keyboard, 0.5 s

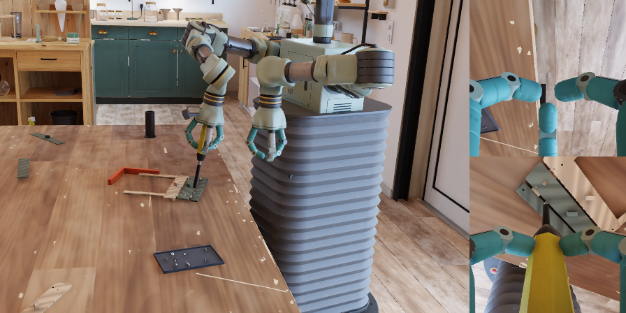R -80 495 1636, -19 98 3, -17 -6 98, 24, tips 0 -21 132, 17 10 133, -18 10 132. L 106 469 1489, 0 100 0, 79 0 62, 15, tips 0 16 133, 13 -7 133, -14 -8 133. Base. Camera 644, 1 30 95, 100 -4 0

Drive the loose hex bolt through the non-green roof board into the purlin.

R> a3 f11 s1 x15
